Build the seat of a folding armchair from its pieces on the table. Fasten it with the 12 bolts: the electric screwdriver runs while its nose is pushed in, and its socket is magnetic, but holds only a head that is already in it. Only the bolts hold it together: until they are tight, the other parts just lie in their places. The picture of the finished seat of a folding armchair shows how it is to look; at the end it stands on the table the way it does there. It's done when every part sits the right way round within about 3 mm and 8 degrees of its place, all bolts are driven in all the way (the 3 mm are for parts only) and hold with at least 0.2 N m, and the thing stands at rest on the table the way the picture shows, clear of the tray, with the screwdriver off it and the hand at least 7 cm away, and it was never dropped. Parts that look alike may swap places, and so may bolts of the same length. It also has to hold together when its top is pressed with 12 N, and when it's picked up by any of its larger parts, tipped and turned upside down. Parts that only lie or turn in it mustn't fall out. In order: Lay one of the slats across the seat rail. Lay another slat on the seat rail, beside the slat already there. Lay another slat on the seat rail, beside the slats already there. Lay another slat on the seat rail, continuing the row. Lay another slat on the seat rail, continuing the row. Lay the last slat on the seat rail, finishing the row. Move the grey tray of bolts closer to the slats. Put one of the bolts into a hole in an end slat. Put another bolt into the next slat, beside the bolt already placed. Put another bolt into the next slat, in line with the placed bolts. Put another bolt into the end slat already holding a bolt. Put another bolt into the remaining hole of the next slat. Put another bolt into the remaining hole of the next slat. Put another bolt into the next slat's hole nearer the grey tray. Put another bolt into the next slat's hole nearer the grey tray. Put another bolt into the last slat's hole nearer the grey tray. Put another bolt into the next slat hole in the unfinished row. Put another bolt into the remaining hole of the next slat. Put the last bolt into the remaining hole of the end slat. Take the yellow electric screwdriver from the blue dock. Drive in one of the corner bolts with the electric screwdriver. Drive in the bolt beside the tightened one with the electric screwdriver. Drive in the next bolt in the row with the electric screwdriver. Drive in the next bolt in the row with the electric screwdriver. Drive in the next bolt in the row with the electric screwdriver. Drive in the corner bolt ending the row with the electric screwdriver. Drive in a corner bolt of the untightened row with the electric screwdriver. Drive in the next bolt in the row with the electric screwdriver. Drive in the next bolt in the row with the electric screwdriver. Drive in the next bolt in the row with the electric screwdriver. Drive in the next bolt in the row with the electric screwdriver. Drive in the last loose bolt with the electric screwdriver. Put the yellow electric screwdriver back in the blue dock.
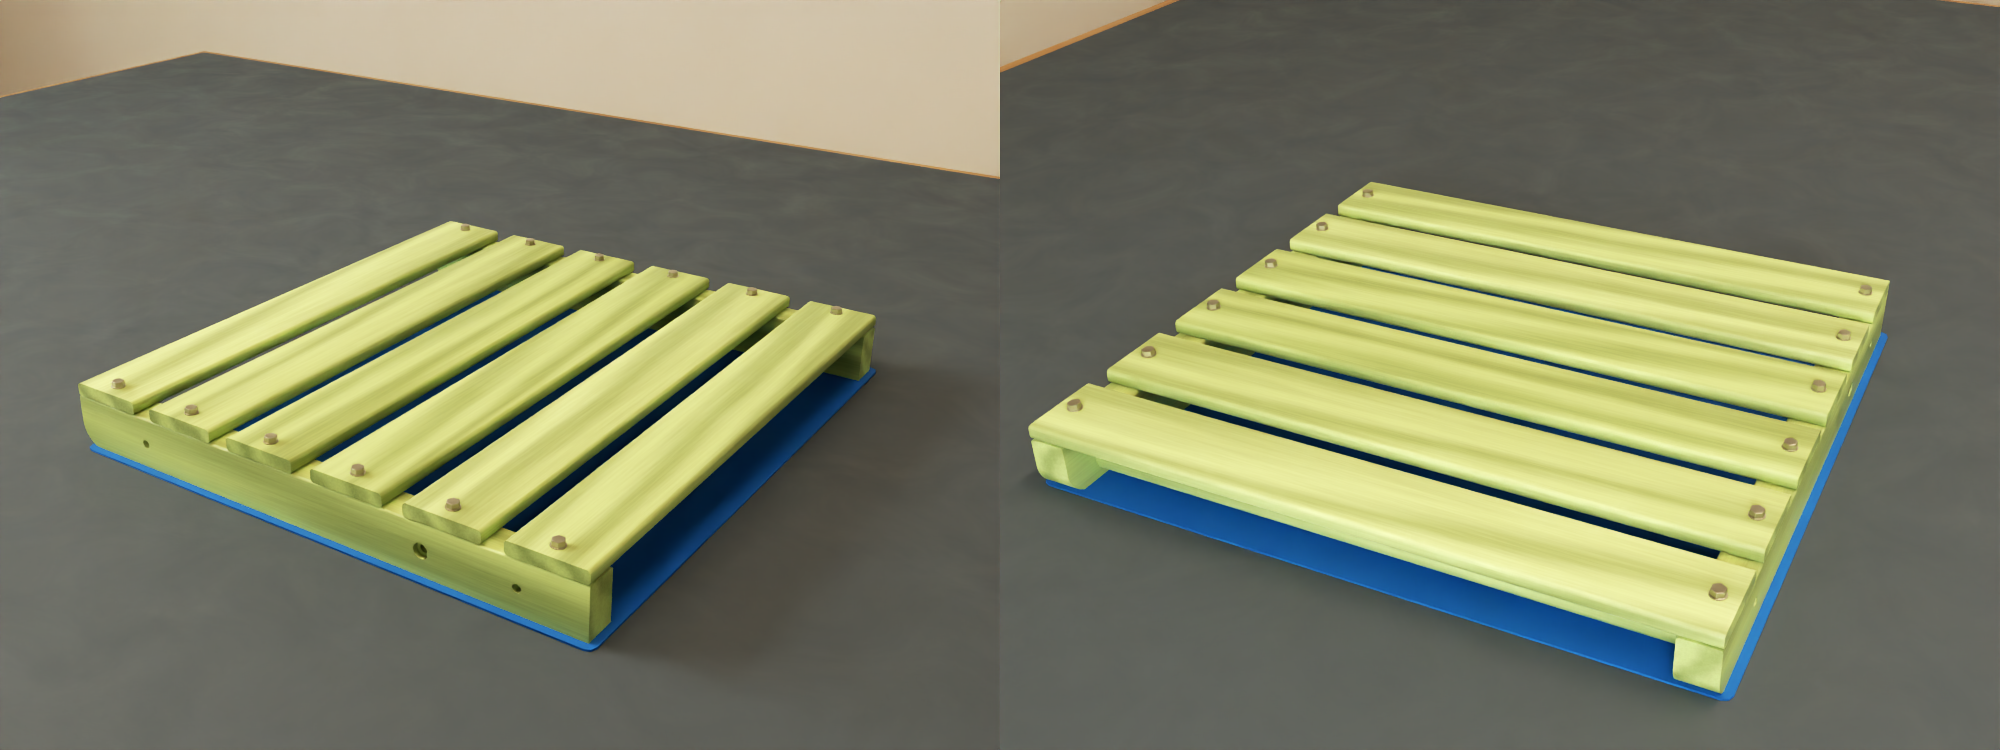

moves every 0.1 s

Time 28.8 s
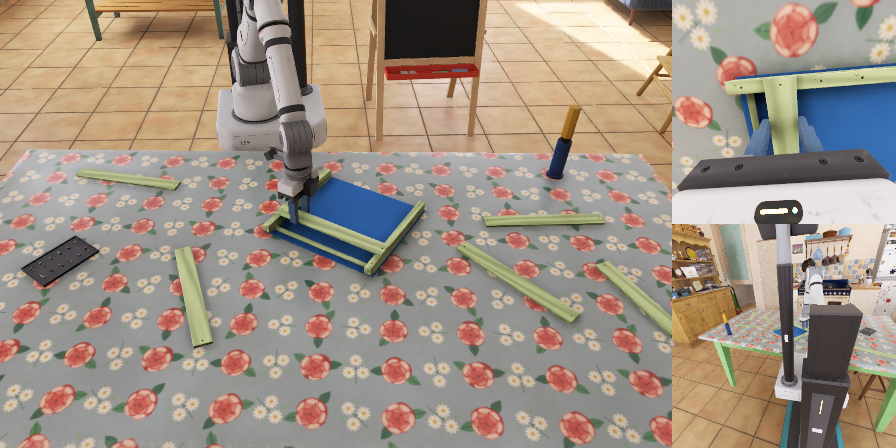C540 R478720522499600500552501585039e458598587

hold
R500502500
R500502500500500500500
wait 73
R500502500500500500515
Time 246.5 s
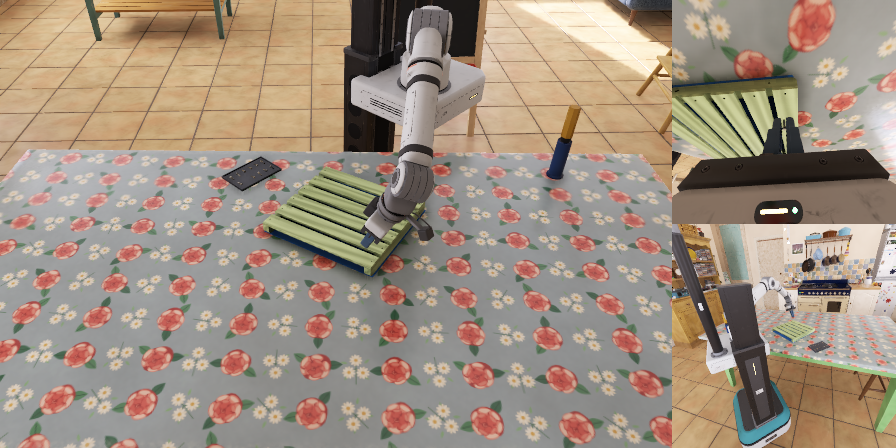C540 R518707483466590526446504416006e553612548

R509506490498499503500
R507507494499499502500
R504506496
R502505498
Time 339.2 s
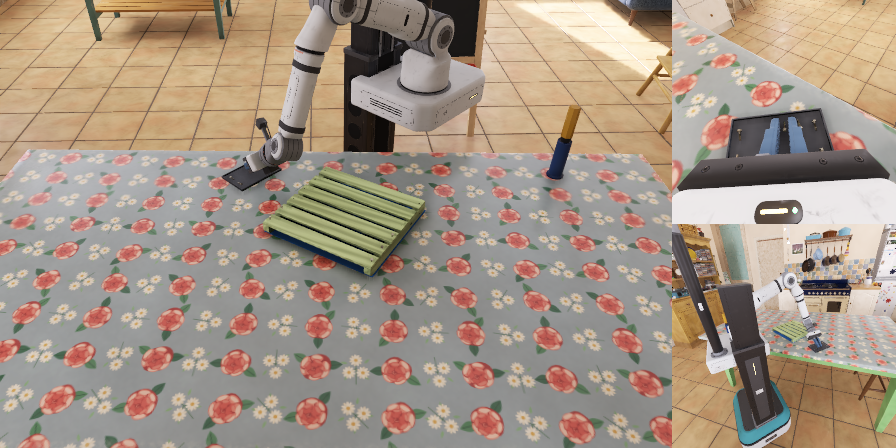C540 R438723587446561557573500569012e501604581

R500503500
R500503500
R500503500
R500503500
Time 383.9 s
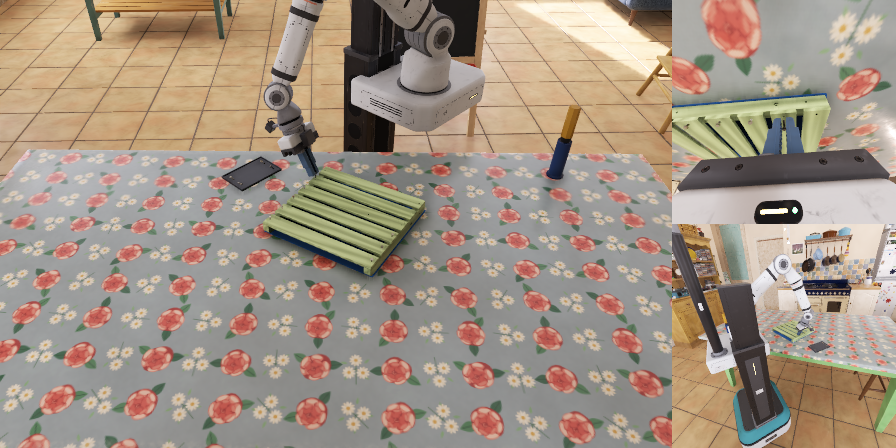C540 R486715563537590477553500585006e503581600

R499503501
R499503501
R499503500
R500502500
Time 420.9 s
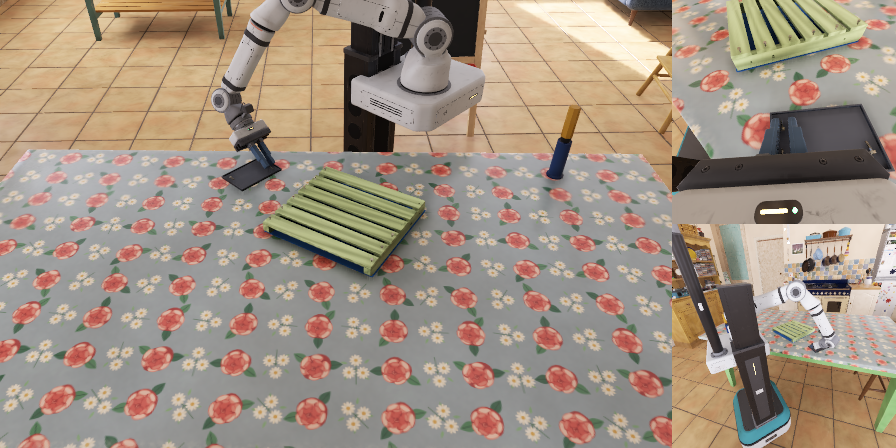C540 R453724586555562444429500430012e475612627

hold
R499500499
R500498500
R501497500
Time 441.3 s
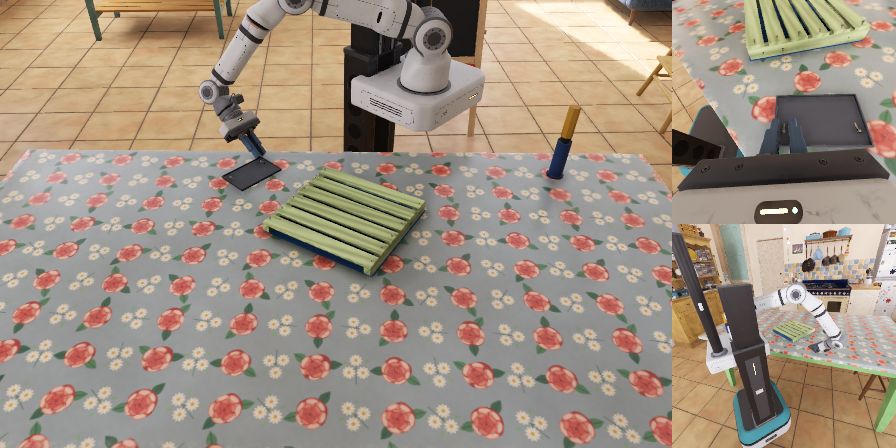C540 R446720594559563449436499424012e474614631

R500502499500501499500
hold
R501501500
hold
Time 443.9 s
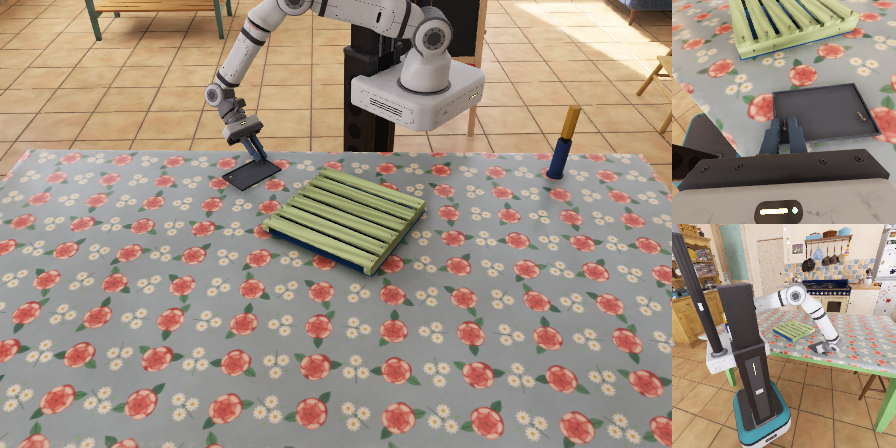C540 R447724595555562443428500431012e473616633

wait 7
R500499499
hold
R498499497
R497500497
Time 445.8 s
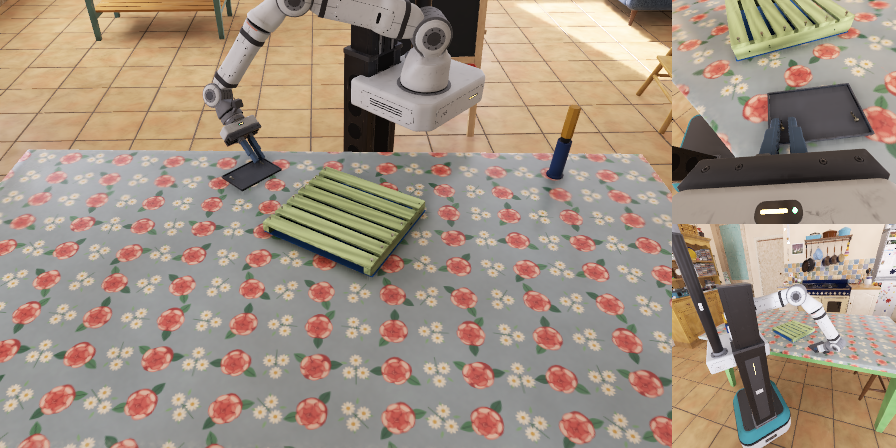C540 R445723593554562443427500431012e473616632

R502496502
R501497501
hold
hold
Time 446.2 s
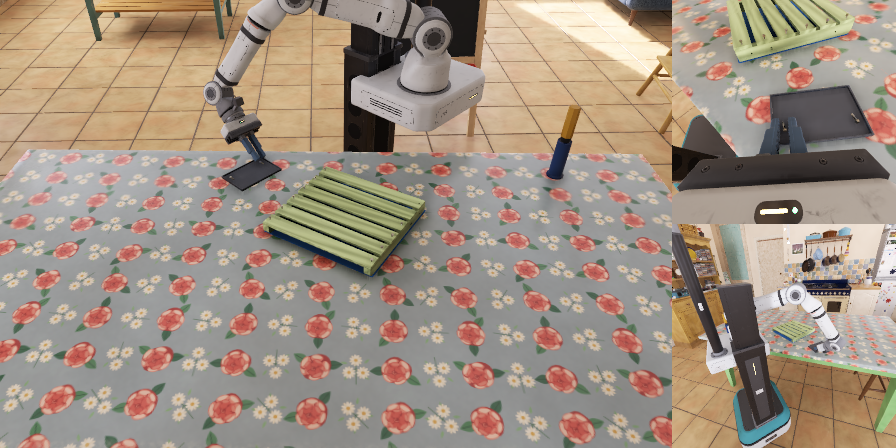C540 R445722594554562443427500431012e474615633

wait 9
R500500500500499500500
R500500500500496501500
R501500500500493501500
R501502500501491500500
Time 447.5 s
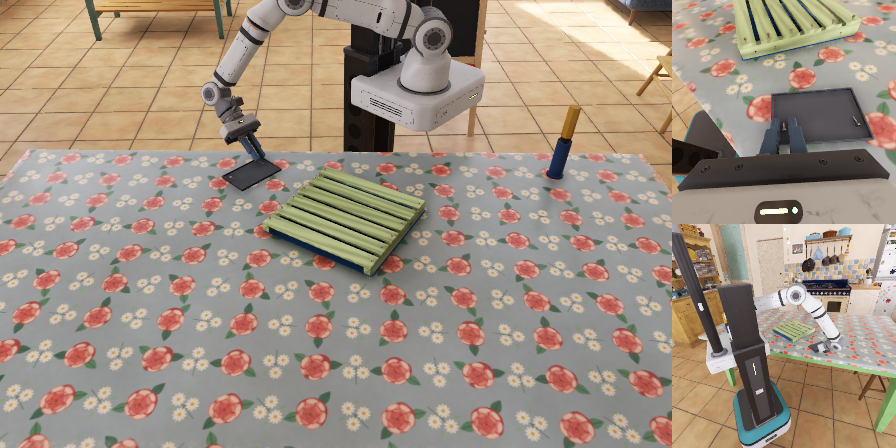C540 R446722594557562447432500427012e473615632

R501504500501491500500
R500504499500493500500
R500502499
R500502501
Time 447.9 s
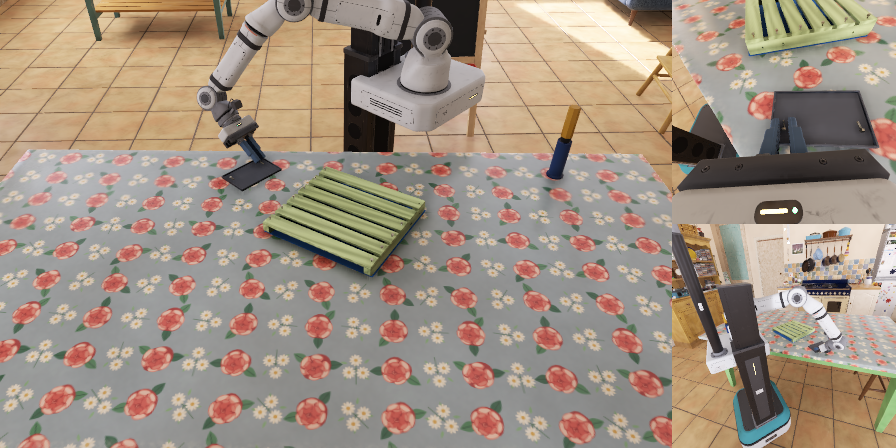C540 R446723594561562452438500422012e473619630

R500503501
R500503501
R500503500
R500502500
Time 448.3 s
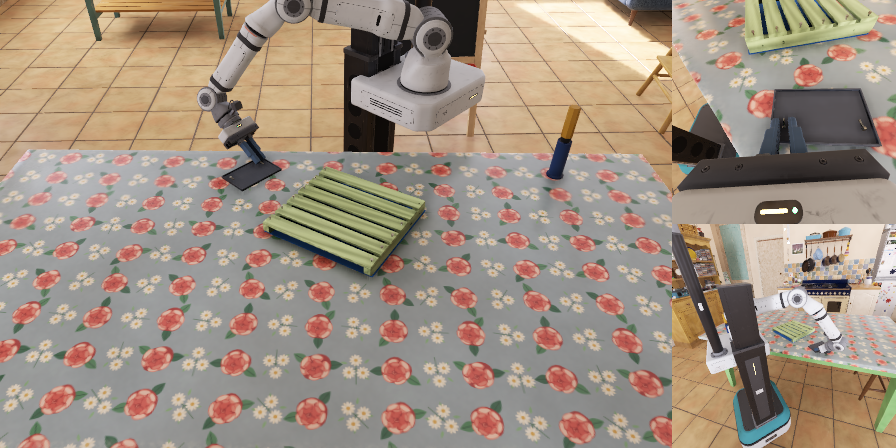C540 R445724594561562451438500422012e472620630

R500500500
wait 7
R501500499500500500488
hold
hold
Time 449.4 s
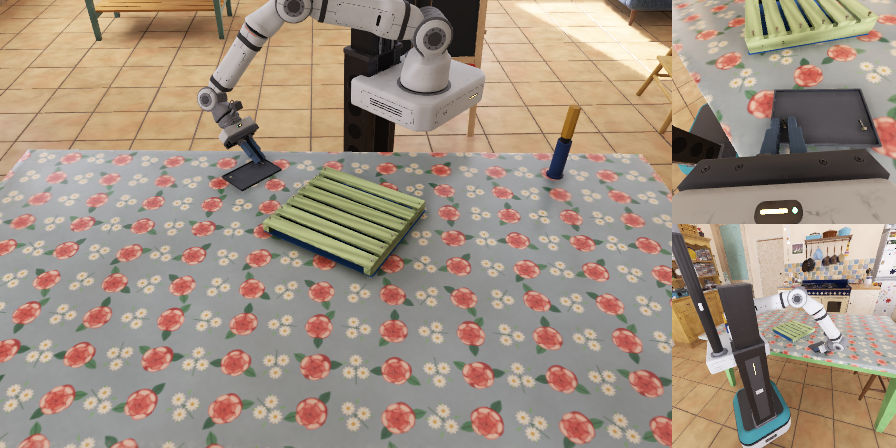C540 R446724594561562451438500422007e472620630

hold
hold
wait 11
R500495500
R501489499
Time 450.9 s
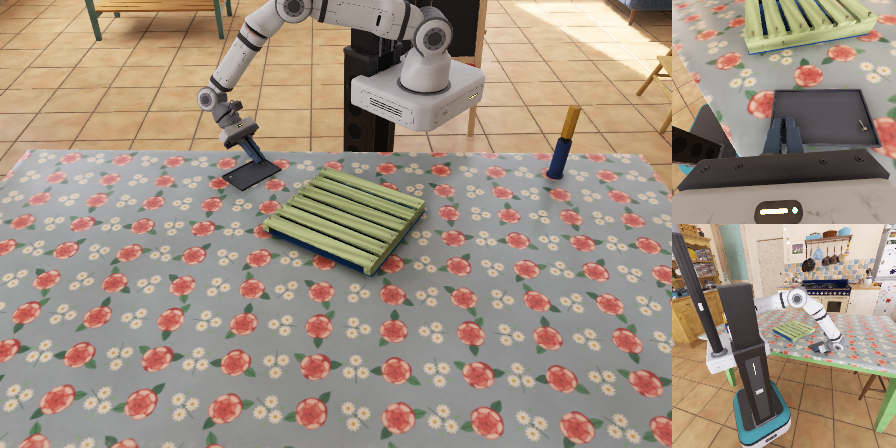C540 R446724594561562451438500422006e473619630

R504482496504500500500
R510478492508499499500
R521477484513497498500
R534481476518495497500
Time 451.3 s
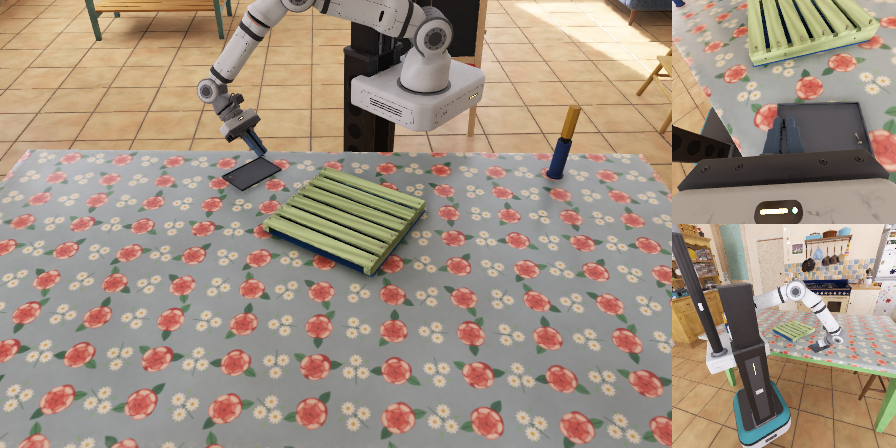C540 R450716591563566459439509421006e476610626

R541485471522494498500
R542488470523493499500
R541491471523493502500
R541494472523493504500
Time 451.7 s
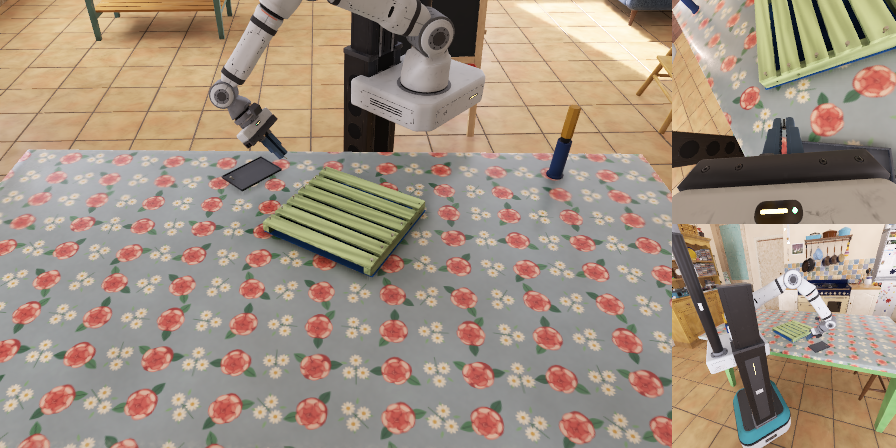C540 R466711579565575487446533423006e486598609

R541494472522493507500
R541494473522493509500
R540493472520492511500
R540493471519492513500
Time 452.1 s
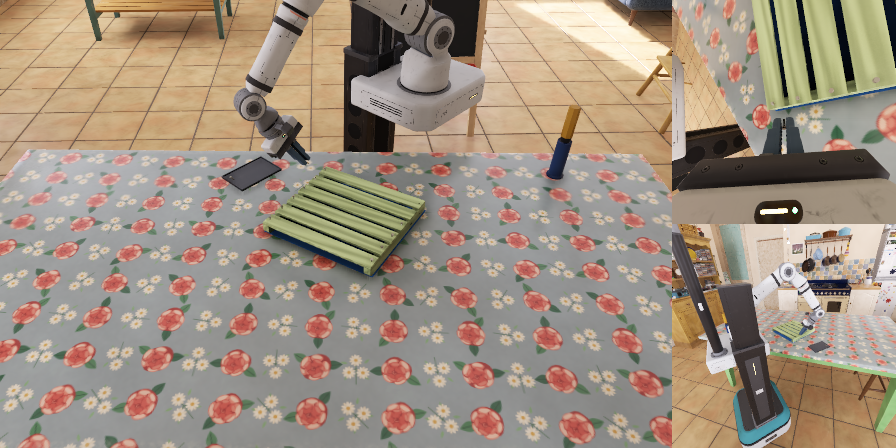C540 R481709570557581513448548429006e500590593

R540494471516492516500
R540496472514492517500
R541497473511492518500
R541496472509492519500
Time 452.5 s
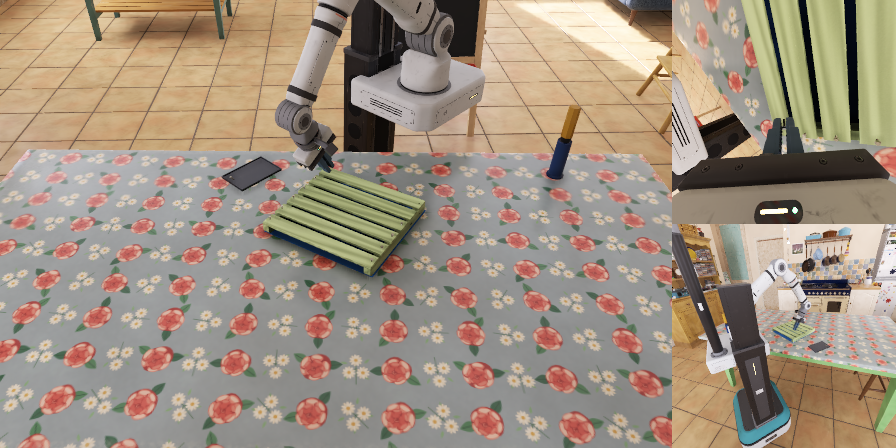C540 R499707557531587539444550434006e518584580

R541496472506492520500
R541497471503492520500
R541498472501493519500
R542497473498493518500
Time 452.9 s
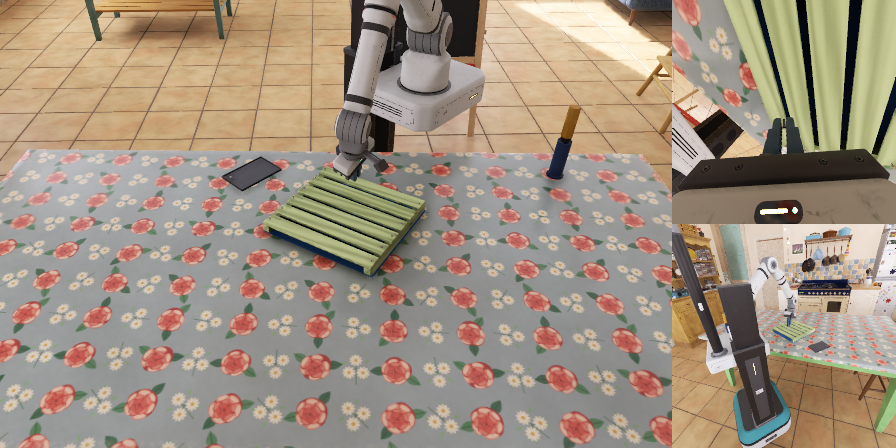C540 R516706545501589545439536430006e538580572

R542499473496493517500
R541501471494492517500
R540503471493493515500
R540504472491493512500
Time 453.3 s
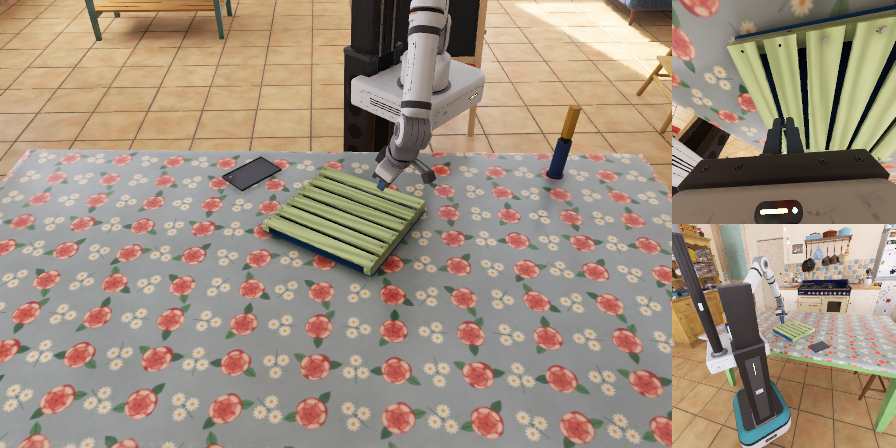C540 R531706535478590538440519422006e556579567

R536504476492494509500
R530505480493495507500
R523506485494497505500
R517506488496498503500
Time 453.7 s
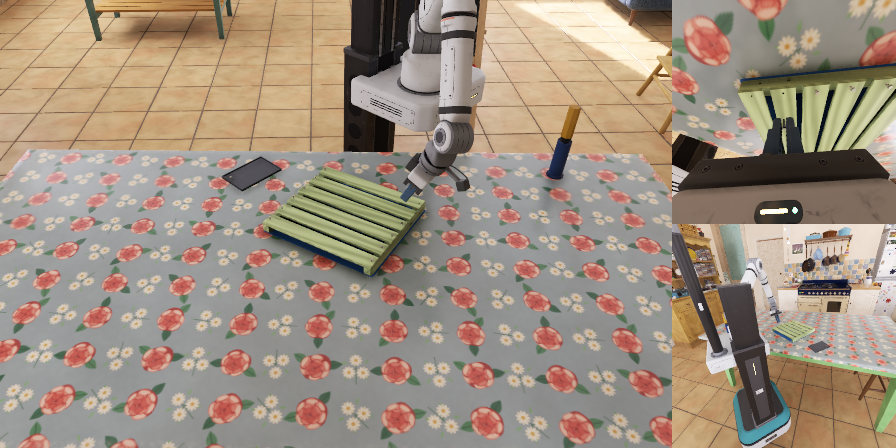C540 R546708525464590525445502416006e568580565

R511506492498498502500
R507506494
R505506497
R503505498500499500500
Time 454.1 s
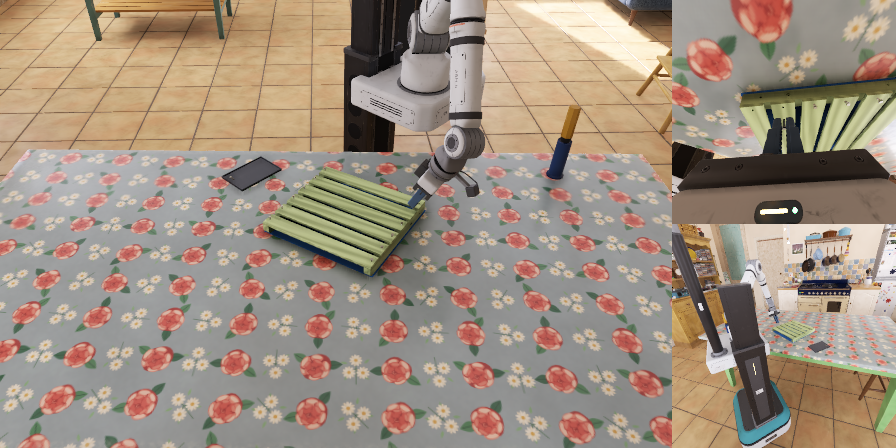C540 R550710523462589523447499416006e571582564

R502504499
R501503499
R500503499
R500503500
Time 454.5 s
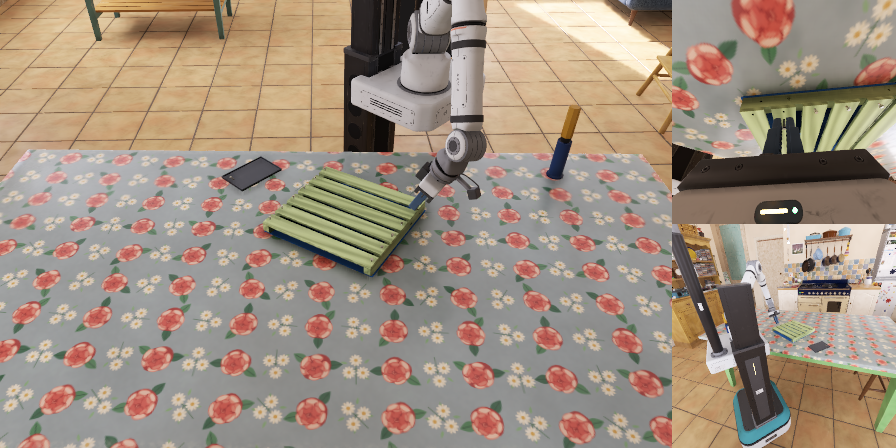C540 R550712522462589523447499415006e571583563

hold
hold
hold
R499500500
hold
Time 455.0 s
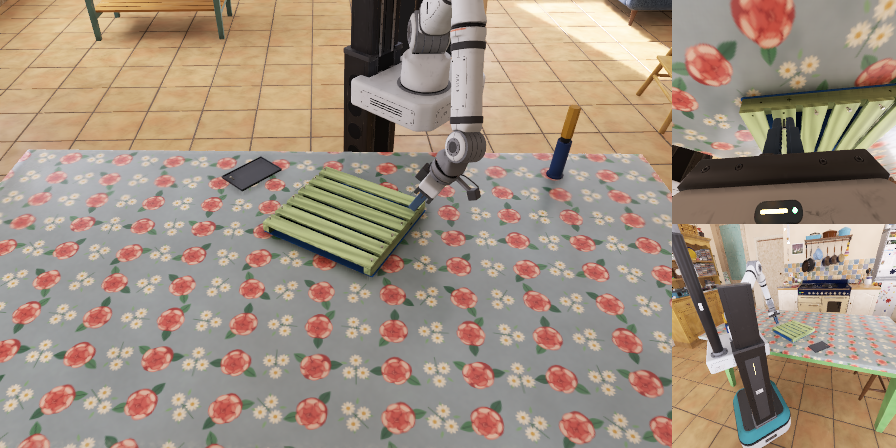C540 R550712522462589523447499415006e571584562

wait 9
R500501500
R500504500
R500506499
R499506500
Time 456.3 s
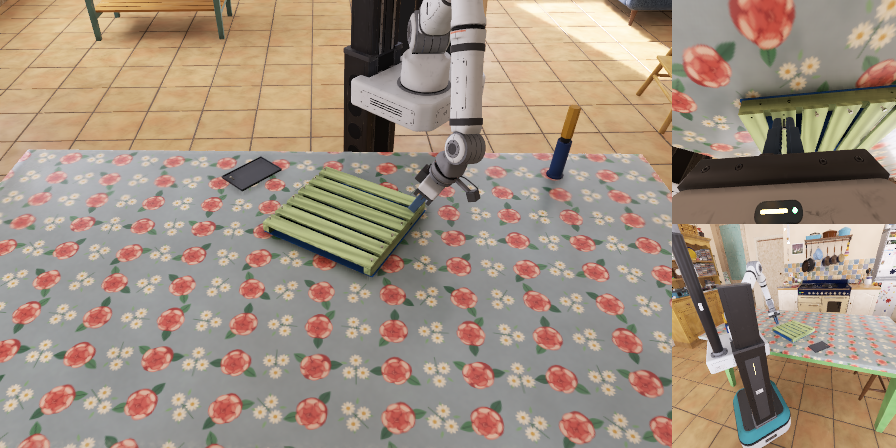C540 R550714522462589523447499415006e571585562

R499505500
hold
R500503500
R500503500
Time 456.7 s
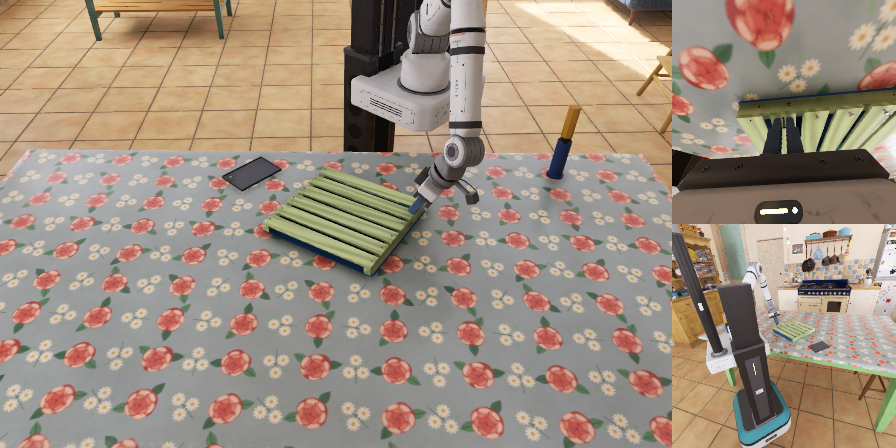C540 R550715522462589523447499415006e571586561

R500503500
R500502500
R500500500
hold
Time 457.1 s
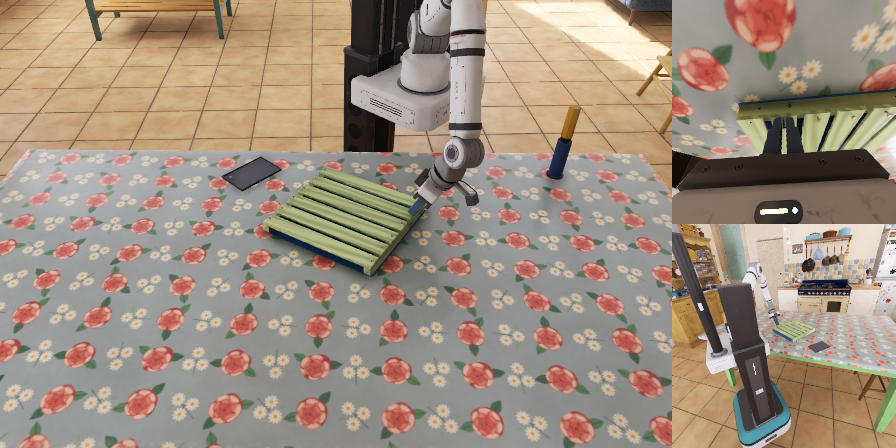C540 R550716522462589523447499415006e571586560

hold
hold
hold
hold
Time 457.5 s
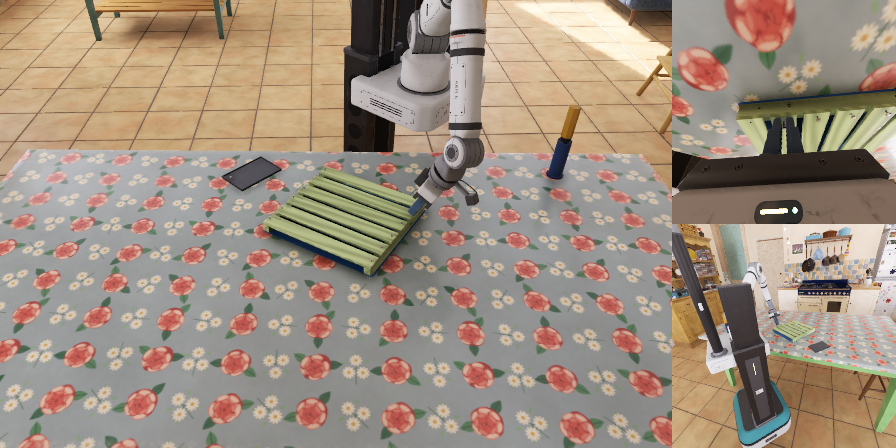C540 R550716522462589523447499415006e571586561

hold
R500500501
R500501501
hold
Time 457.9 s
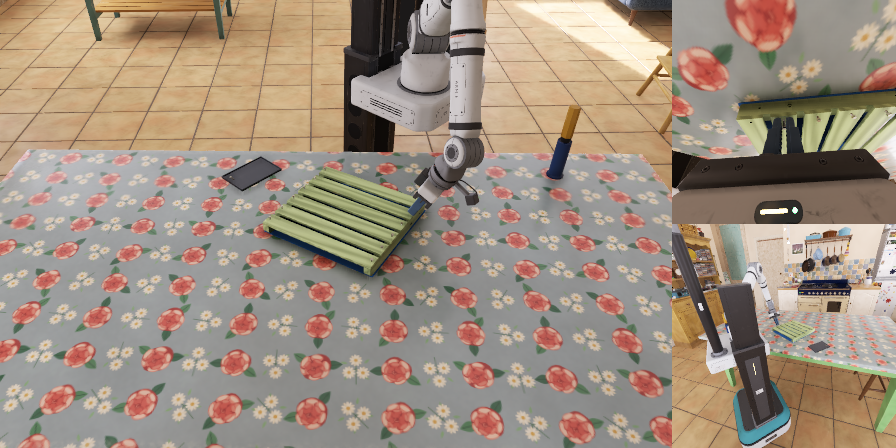C540 R550716522462589523447499415006e571586561

R499501499
R499500498
hold
R501500498
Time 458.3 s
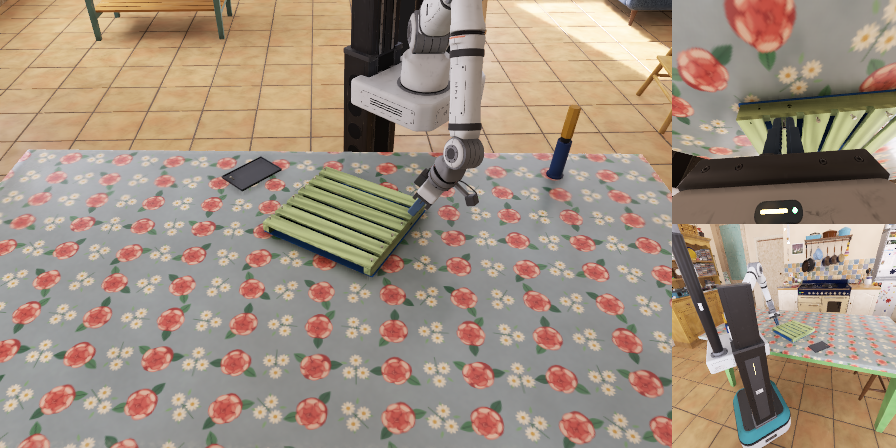C540 R550716522462589523447500415006e571586560

R501500499
R501500500
R500500501
hold
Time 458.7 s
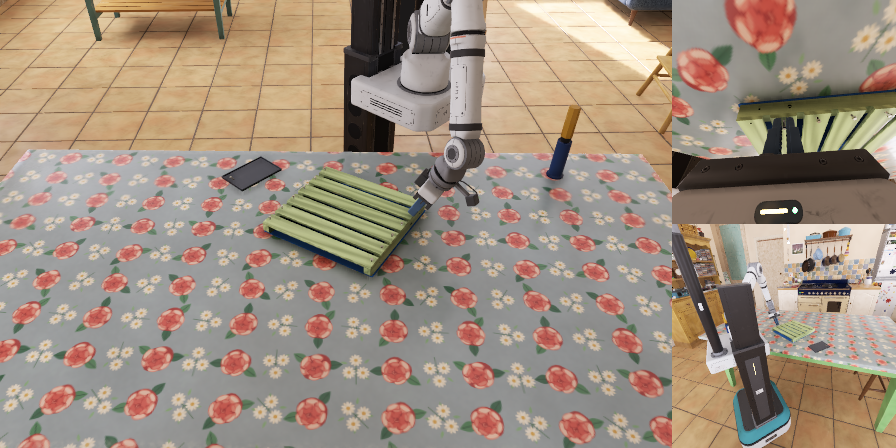C540 R550716522461589523447499415006e571586560

R499501500
R499501499
hold
hold
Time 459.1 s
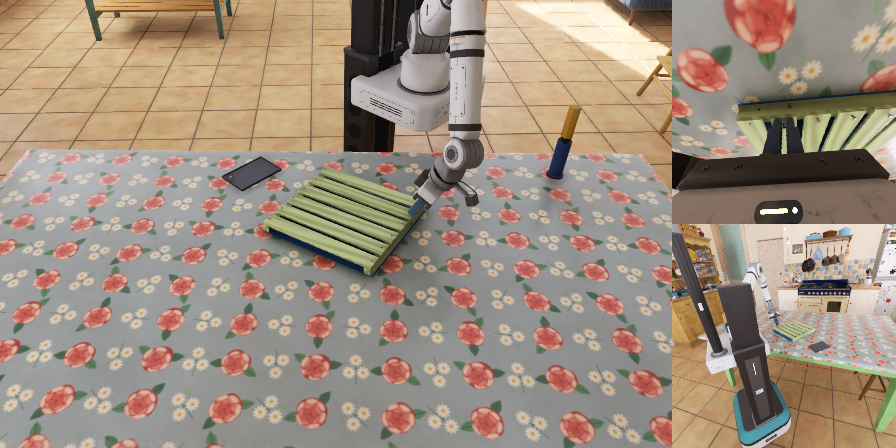C540 R550717522462589523447499415006e571587560

hold
hold
hold
hold
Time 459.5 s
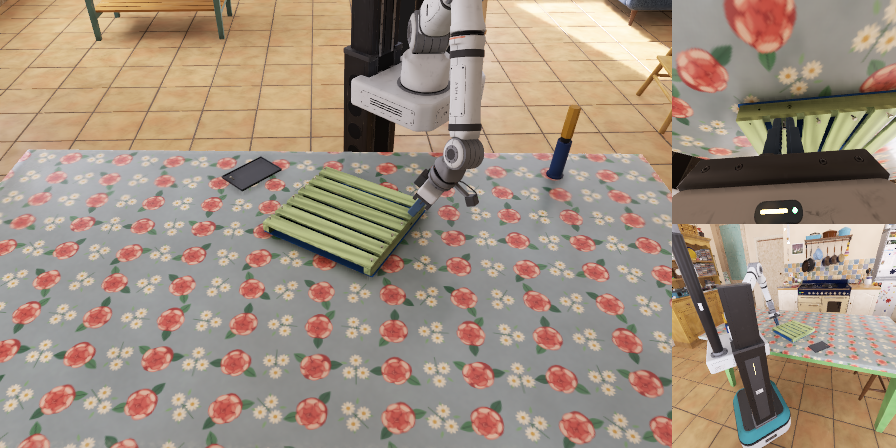C540 R550717522462589523447499415006e571587560

hold
hold
hold
hold
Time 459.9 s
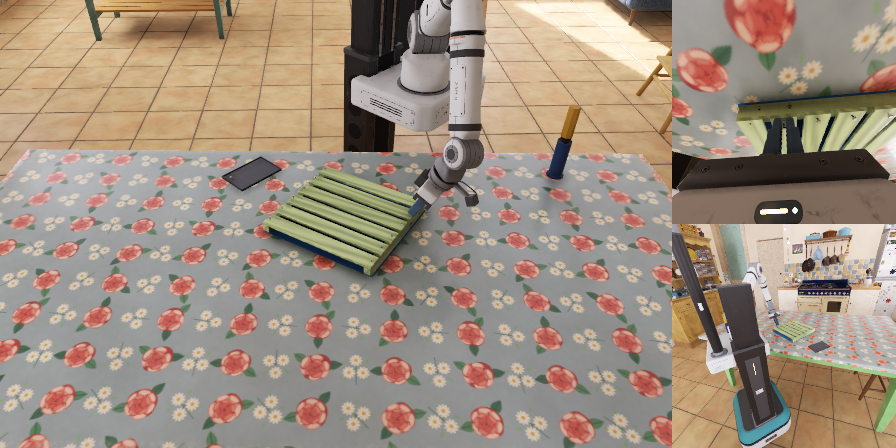C540 R550717522462589523447499415006e571587560

hold
hold
R500501500
R500501500500500500515
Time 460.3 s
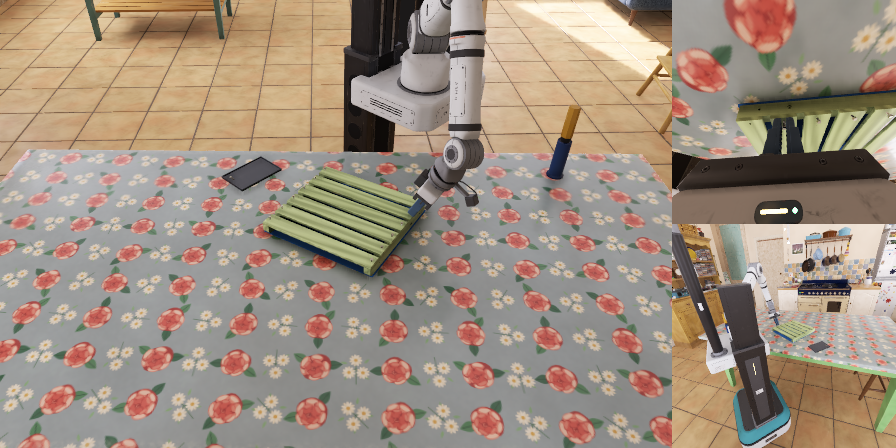C540 R550717522462589523447499415006e571587560

R501501500500500500506
hold
hold
R500498500
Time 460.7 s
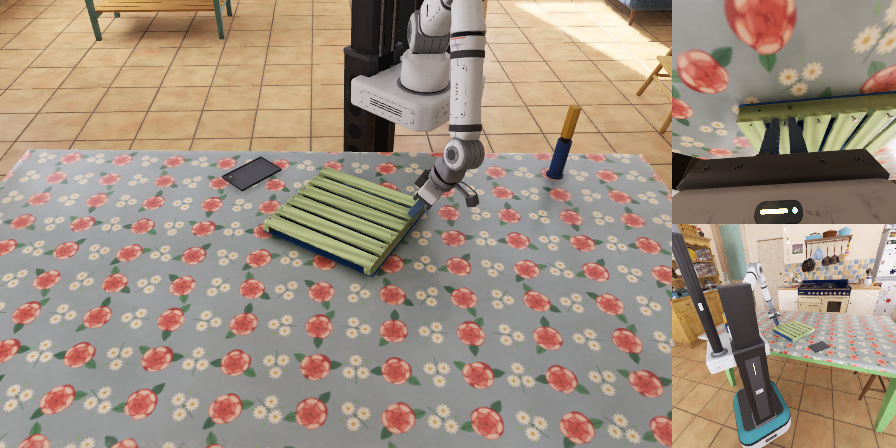C540 R550717522462589523447499415012e571587560

R499493501
R498487502
R493483504501501499500
R485483507503503497500
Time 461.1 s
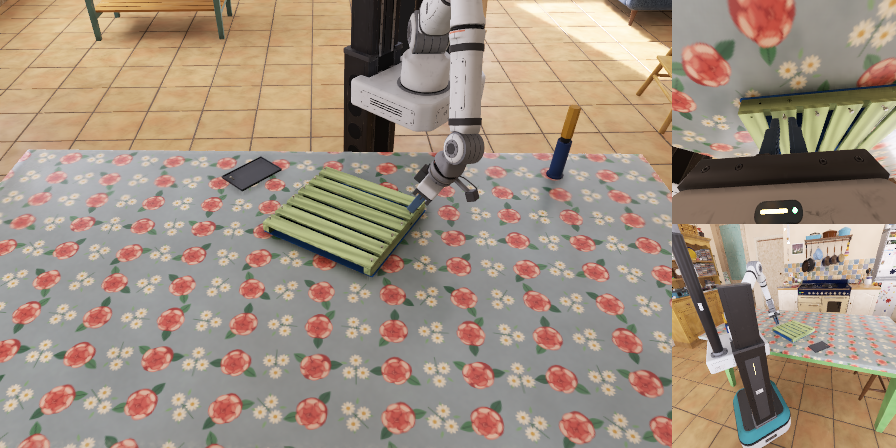C540 R549713523462590523447500415012e570584562

R471486512505506495500
R459490516507509493500
R453494519508510490500
R453497519508510489500
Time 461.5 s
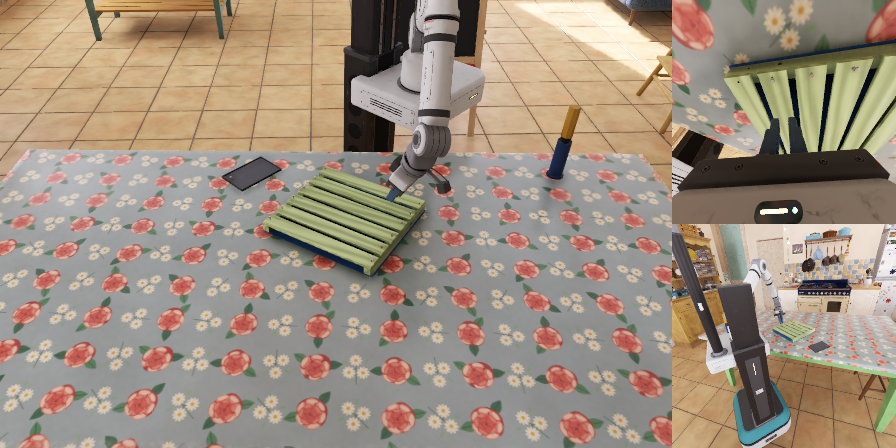C540 R537708528471590533440510421012e558582565

R454499520507510487500
R454500520505510486500
R454501521503510484500
R455501521502510484500
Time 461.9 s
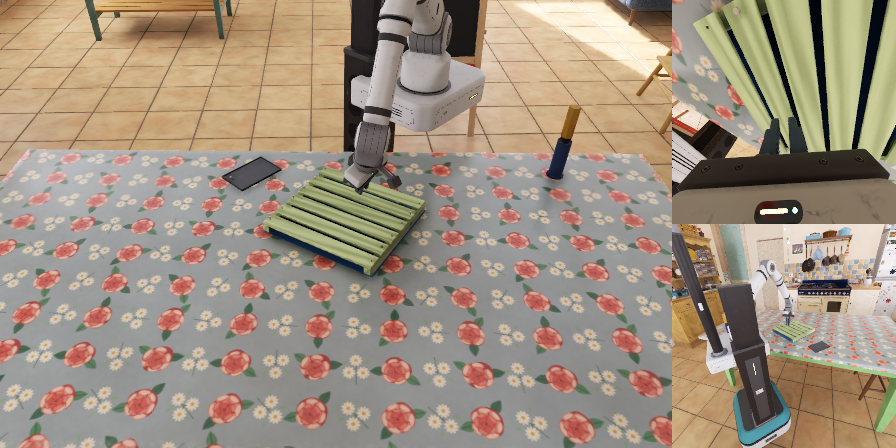C540 R515708537497590544433531433012e539585567

R456500520500510483500
R456500519497510482500
R455501518494509482500
R455502518492509482500
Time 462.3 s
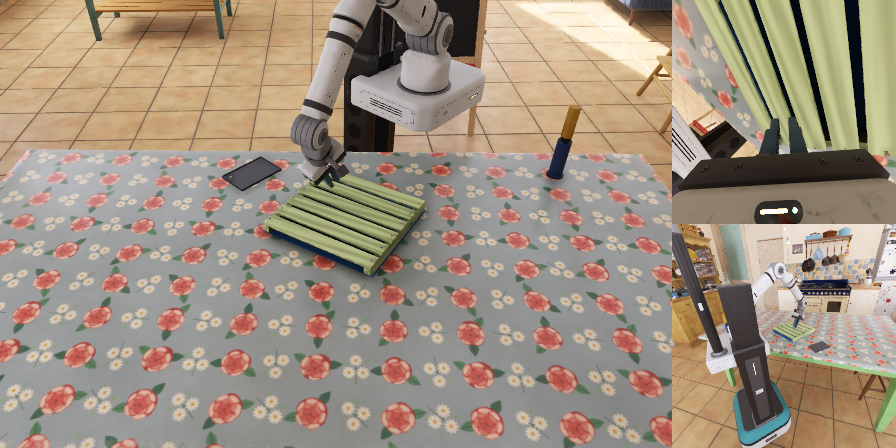C540 R497708545526588540434546441012e520590574

R455502518490508482500
R456502519488508483500
R456503520486507484500
R456503520483507486500
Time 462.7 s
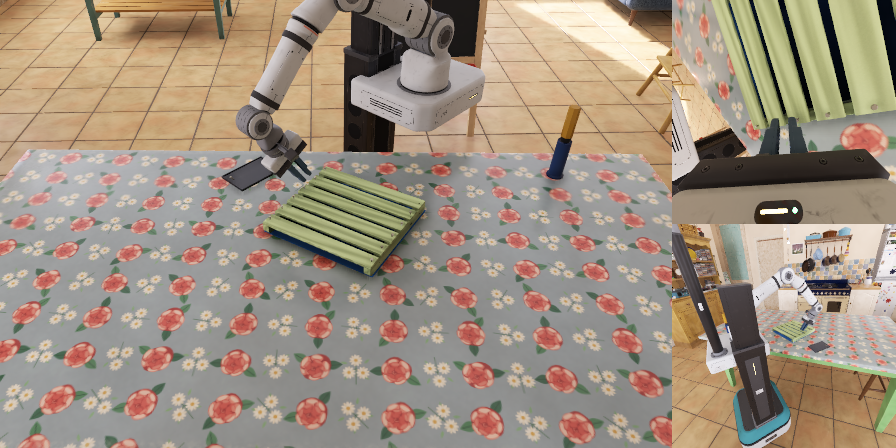C540 R481709551548584525439552441012e502598584

R455504520481506488500
R454504520480506489500
R453505519479505491500
R453506519477505493500
